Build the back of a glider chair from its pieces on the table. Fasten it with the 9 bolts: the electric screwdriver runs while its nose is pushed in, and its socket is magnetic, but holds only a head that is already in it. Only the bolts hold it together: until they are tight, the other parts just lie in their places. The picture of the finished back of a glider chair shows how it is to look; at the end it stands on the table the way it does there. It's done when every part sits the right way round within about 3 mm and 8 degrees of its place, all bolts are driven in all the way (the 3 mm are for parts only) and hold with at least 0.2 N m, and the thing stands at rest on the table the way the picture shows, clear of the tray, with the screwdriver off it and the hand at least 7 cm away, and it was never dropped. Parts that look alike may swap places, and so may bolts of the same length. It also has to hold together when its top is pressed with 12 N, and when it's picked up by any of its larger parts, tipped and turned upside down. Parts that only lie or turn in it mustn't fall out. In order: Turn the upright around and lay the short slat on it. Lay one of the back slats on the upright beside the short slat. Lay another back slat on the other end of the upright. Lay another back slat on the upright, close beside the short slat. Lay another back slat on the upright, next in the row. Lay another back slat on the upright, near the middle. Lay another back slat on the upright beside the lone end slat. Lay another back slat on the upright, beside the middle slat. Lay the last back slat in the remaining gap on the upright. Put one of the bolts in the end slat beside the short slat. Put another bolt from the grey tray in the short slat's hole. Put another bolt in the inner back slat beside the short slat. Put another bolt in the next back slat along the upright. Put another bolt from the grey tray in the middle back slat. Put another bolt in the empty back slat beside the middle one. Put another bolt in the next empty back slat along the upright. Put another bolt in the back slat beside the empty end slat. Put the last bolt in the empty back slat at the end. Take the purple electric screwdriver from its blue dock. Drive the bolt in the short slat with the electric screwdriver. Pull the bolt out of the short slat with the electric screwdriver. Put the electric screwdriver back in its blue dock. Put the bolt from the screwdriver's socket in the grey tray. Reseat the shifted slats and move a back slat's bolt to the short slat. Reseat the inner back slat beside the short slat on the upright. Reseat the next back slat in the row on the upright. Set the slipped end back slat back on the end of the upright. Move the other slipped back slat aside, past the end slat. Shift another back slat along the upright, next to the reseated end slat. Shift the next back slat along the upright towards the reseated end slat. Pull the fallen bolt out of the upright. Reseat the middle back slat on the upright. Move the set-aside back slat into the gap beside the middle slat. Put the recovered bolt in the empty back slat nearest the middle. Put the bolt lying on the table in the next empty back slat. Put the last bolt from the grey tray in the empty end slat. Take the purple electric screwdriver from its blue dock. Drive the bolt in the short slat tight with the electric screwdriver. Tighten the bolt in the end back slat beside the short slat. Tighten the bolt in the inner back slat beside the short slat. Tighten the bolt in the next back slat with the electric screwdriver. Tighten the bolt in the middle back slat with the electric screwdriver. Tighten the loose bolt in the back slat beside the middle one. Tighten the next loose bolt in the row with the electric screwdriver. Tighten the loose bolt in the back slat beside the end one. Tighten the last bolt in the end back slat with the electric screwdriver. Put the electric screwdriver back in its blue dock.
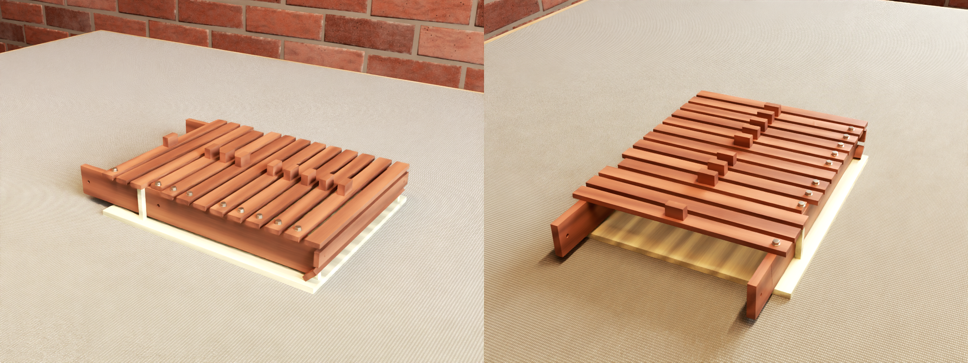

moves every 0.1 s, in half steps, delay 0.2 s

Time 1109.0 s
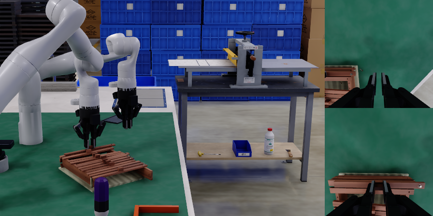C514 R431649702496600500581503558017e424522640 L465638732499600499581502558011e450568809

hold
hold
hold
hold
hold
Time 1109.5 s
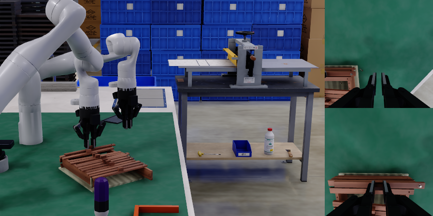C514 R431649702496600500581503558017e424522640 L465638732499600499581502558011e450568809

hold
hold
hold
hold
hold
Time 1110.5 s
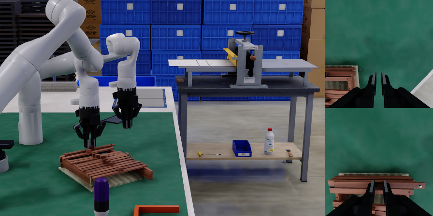C514 R431649702496600500581503558017e424522640 L465638732499600499581502558011e450568809

hold
hold
hold
hold
hold
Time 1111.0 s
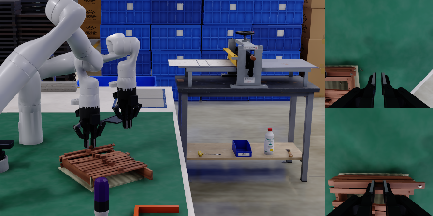C514 R431649702496600500581503558017e424522640 L465638732499600499581502558011e450568809

hold
hold
hold
hold
hold
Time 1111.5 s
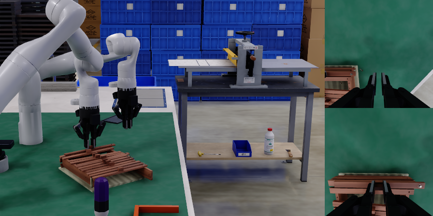C514 R431649702496600500581503558017e424522640 L465638732499600499581502558011e450568809

hold
hold
hold
hold
hold
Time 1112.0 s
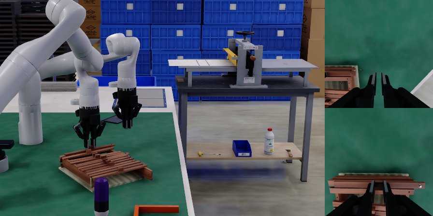C514 R431649702496600500581503558017e424522640 L465638732499600499581502558011e450568809

hold
hold
hold
hold
hold
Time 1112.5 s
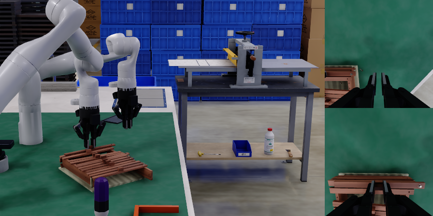C514 R431649702496600500581503558017e424522640 L465638732499600499581502558011e450568809

hold
hold
hold
hold
hold
hold
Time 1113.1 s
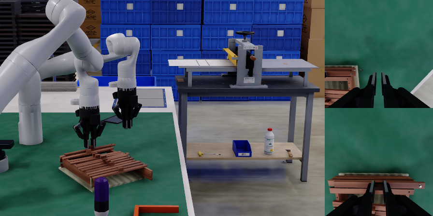C514 R431649702496600500581503558017e424522640 L465638732499600499581502558011e450568809

hold
R500500500500500500514
R500500500500500500511
hold
hold
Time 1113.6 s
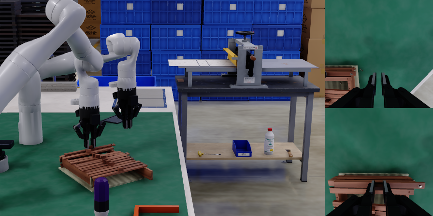C514 R431649702496600500581503558017e424522640 L465638732499600499581502558011e450568809

R500496500
R500482498
R501468496
R507466481500504500500
R515476464500506500505
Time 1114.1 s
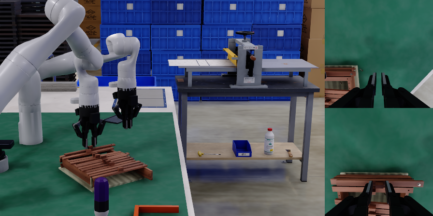C514 R431647701496600500581503558028e424521640 L465638732499600499581502558011e450568809

R522488453500506500500
R519496451500506500500
R519500451502506498500
R518500455502506498497e503488461
R511500466500504500500
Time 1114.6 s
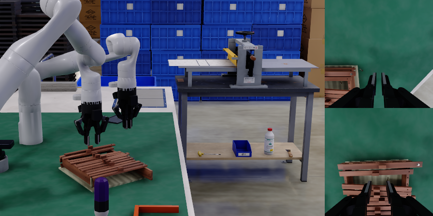C514 R435642691497600500584502554033e422516631 L465638732499600499581502558011e450568809

R507500477500502500500
R504500487500502500500
R505498493
hold
R500500500
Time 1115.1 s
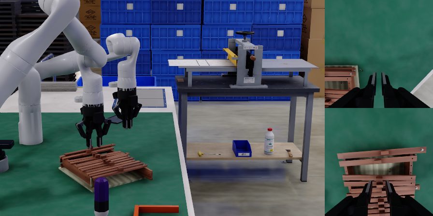C514 R438642684498600501586501552030e423514624 L465638732499600499581502558011e450568809

hold
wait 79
R500502500
R500514502
R500528502
R500534500
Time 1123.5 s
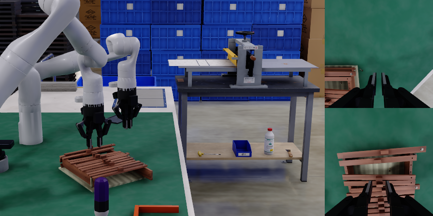C514 R438642684497600501586502552030e423514624 L465638732499600499581502558011e450568809

R502530500
R500520500
R498510498
R500504500
hold
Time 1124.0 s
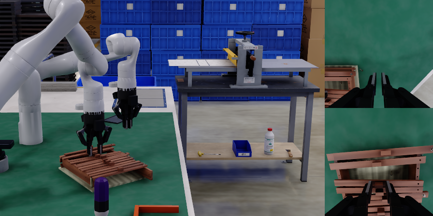C514 R438650684497600501586502552030e426517627 L465638732499600499581502558011e450568809

hold
R500500500500500500482
hold
hold
hold
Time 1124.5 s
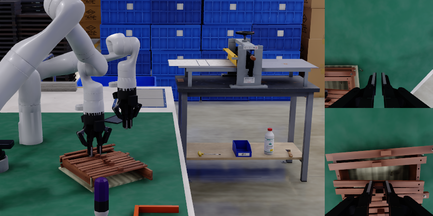C514 R438650684497600501586502552017e426517627 L465638732499600499581502558011e450568809

hold
hold
hold
hold
hold
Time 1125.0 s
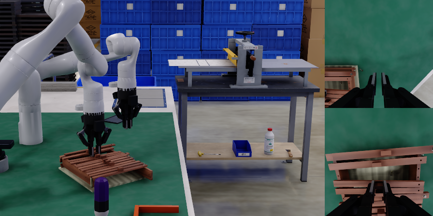C514 R438650684497600501586502552017e426517627 L465638732499600499581502558011e450568809

hold
hold
hold
hold
hold
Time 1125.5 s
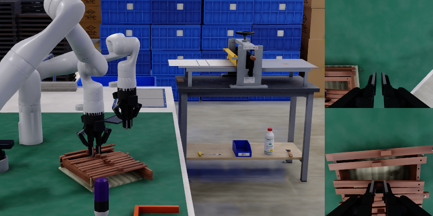C514 R438650684497600501586502552017e426517627 L465638732499600499581502558011e450568809

hold
hold
R500498500
R502492500
R502482500
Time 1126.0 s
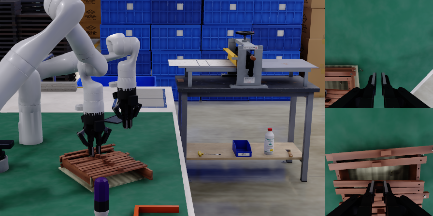C514 R438650684497600501586502552017e426517627 L465638732499600499581502558011e450568809

R500472498
R494470503500498500500
R488476516500494500500
R483488525500490500500
R481496525498488500500
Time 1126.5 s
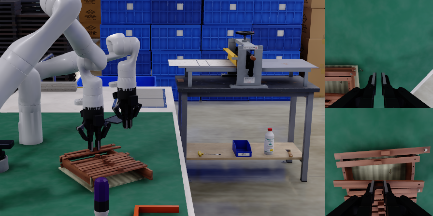C514 R437645684498600501585501552017e424515625 L465638732499600499581502558011e450568809

R485502520498490500500
R490508514
R495512507
R498510502
R500504502502500500500
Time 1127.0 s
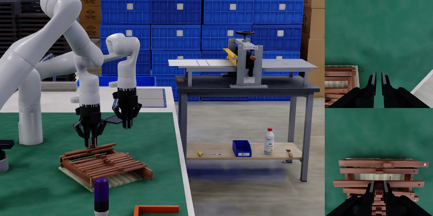C514 R434644689497600500581502559017e423516629 L465638732499600499581502558011e450568809

R500502500
hold
hold
hold
hold
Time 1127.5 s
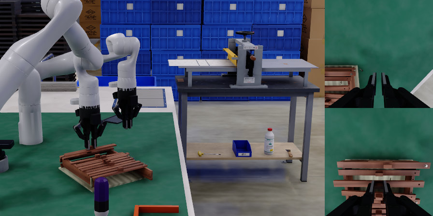C514 R433645690498600501581501559017e423516630 L465638732499600499581502558011e450568809

hold
hold
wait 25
R500502500
R500510498
R499518496
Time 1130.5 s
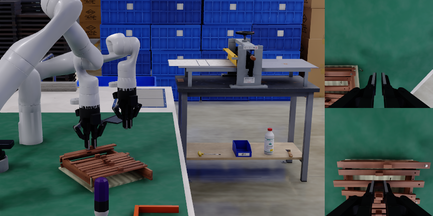C514 R433645690498600501581501559017e423516629 L465638732499600499581502558011e450568809

R498520498
R500516500
R500510500
hold
R500502502
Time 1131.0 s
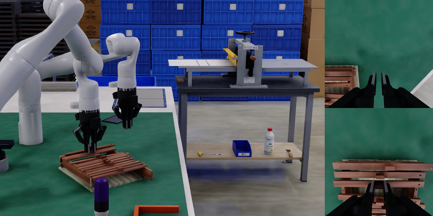C514 R433649689497600501581502559017e424518631 L465638732499600499581502558011e450568809

R500504502
R503504504
hold
hold
R500502500
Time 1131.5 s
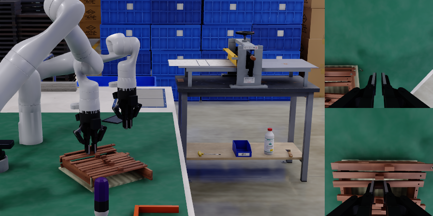C514 R433650690497600501581502559017e425518631 L465638732499600499581502558011e450568809

R502502500
hold
hold
R500502500
hold
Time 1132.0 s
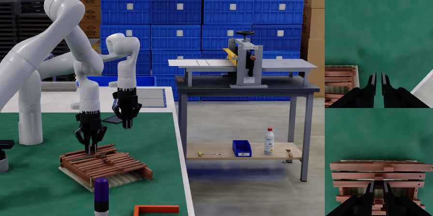C514 R434650690498600501581501559017e425518632 L465638732499600499581502558011e450568809

hold
hold
hold
hold
hold
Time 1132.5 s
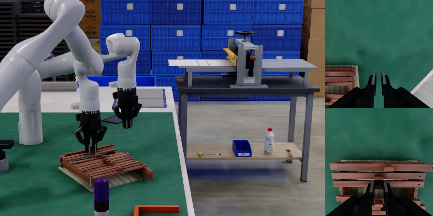C514 R434650690498600501581501559017e425518632 L465638732499600499581502558011e450568809

hold
hold
hold
hold
hold
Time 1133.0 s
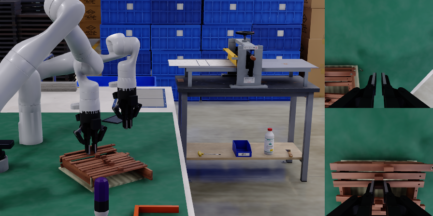C514 R434650690498600501581501559017e425518632 L465638732499600499581502558011e450568809

hold
hold
hold
hold
hold
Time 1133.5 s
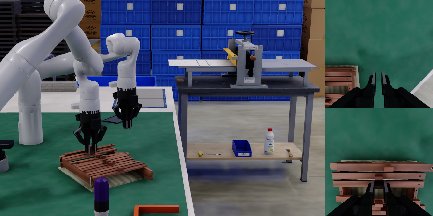C514 R434650690498600501581501559017e425518632 L465638732499600499581502558011e450568809

hold
hold
hold
hold
hold
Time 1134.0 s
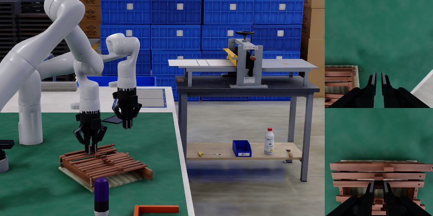C514 R434650690498600501581501559017e425518632 L465638732499600499581502558011e450568809

R500502500500500500515
R500502500500500500511
hold
hold
hold
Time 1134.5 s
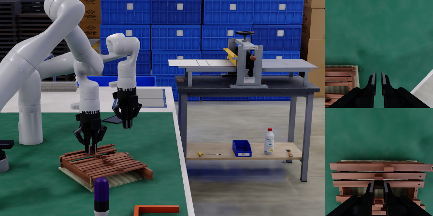C514 R434650690498600501581501559017e425518632 L465638732499600499581502558011e450568809

hold
R498498500
R500486500
R500470500
R509462491500502500500
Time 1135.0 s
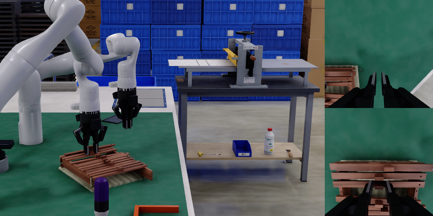C514 R433650690497600501581502559028e425518632 L465638732499600499581502558011e450568809

R515468478500504500505
R524480466500508500500
R523492464500508502500
R524500466498506502496
R519500475
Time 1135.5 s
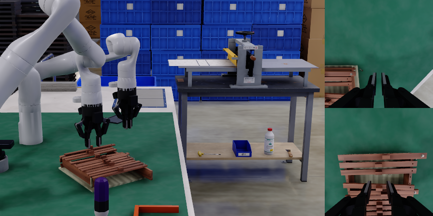C514 R437643685498600501583501555033e423514625 L465638732499600499581502558011e450568809

R510500486500502500500
R505500493
R502500498
hold
hold
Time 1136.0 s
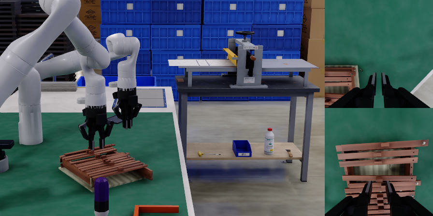C514 R440643680497600501585502553030e424514621 L465638732499600499581502558011e450568809

hold
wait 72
R500506500
R500520500
R500532500500498500500
R500532500
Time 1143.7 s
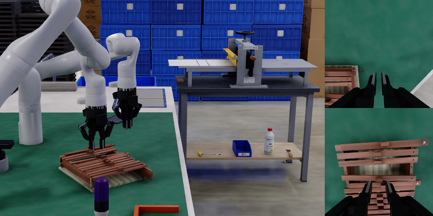C514 R441644680497600501585502553030e424514621 L465638732499600499581502558011e450568809

R500522500
R500512500
R500506500
hold
hold
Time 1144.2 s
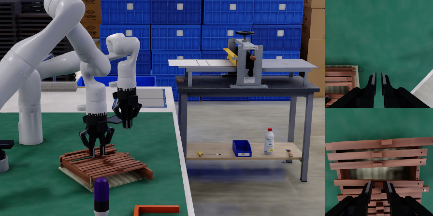C514 R441650680497600501584502554030e426517624 L465638732499600499581502558011e450568809

R500500500500500500482
hold
hold
hold
R500500500
hold
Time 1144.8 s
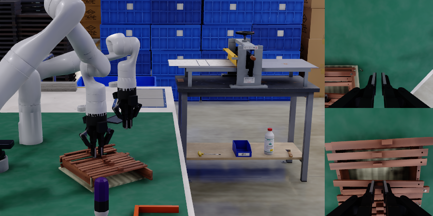C514 R441650680497600501584502554017e427517624 L465638732499600499581502558011e450568809

R500500500500500500494
hold
hold
hold
hold
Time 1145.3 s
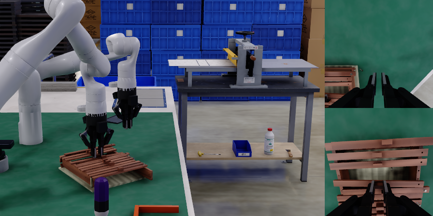C514 R440650680497600501584502554017e427517624 L465638732499600499581502558011e450568809

hold
hold
hold
hold
hold
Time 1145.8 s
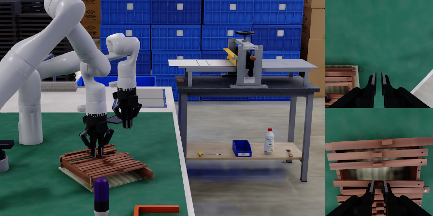C514 R440650680497600501584502554017e427517624 L465638732499600499581502558011e450568809

hold
hold
hold
hold
hold
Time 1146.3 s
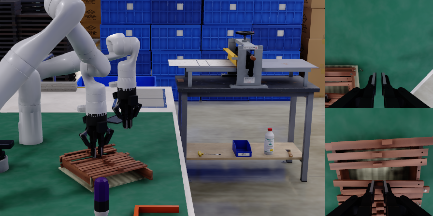C514 R440650680497600501584502554017e427517624 L465638732499600499581502558011e450568809

hold
hold
hold
hold
hold
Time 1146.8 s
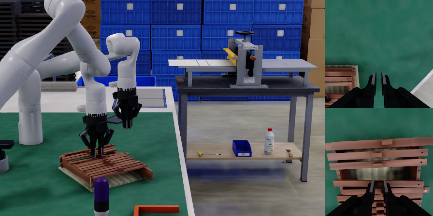C514 R440650680497600501584502554017e427517624 L465638732499600499581502558011e450568809

hold
hold
hold
hold
hold
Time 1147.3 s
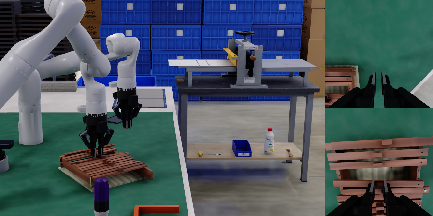C514 R440650680497600501584502554017e427517624 L465638732499600499581502558011e450568809

hold
hold
hold
hold
hold
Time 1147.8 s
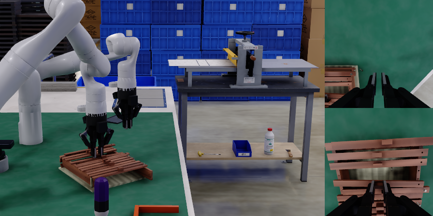C514 R440650680497600501584502554017e427517624 L465638732499600499581502558011e450568809

hold
hold
hold
hold
hold
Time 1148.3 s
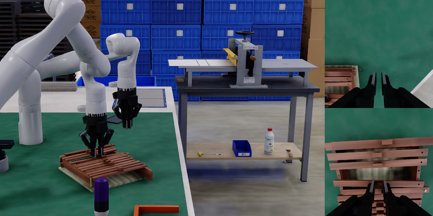C514 R440650680497600501584502554017e427517624 L465638732499600499581502558011e450568809

hold
hold
hold
hold
hold
hold
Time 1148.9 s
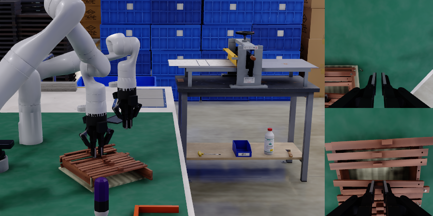C514 R440650680497600501584502554017e427517624 L465638732499600499581502558011e450568809

hold
hold
hold
hold
hold
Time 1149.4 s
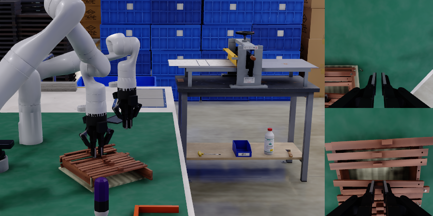C514 R440650680497600501584502554017e427517624 L465638732499600499581502558011e450568809

hold
R500492502 L502496498500504500500
R500482502 L505488491500510500500
R502466500 L510486484500522500500e509504481
R503456494 L515490478500536500500
